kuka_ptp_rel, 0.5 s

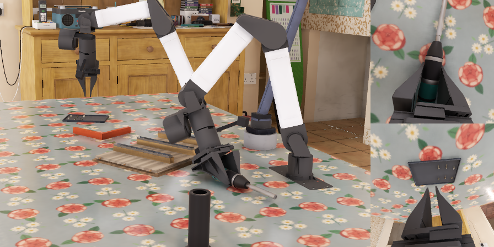R joints -27 25 77 74 108 81, 405 -489 100, -9 -30 -95, 95 -31 1, 15. L joints 29 15 127 61 115 -44, 257 306 18, -12 54 -83, 98 21 0, 35. Camera 938 1542 473, -40 -89 -22, -92 40 2

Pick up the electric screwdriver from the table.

R: PTP_REL {A1 -0.78, A2 0.84, A3 -0.63, A4 -0.19, A5 -0.54, A6 -0.07}
L: PTP_REL {A1 0.67, A2 -6.11, A3 -4.62, A4 6.58, A5 0.00, A6 -0.17}
L: GRIP(24.9)
